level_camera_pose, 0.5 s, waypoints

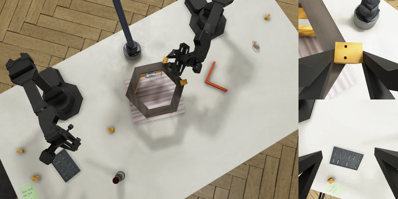R -343 1147 41, -1 100 -3, 87 -1 -50, 66. L 91 1194 413, -58 79 18, 31 2 95, 31. Camera 1414, 0 98 19, 100 0 0
R414787260499600497587499450066 L523799353442579518531502595031

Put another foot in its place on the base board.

L522800353442579518531502595027
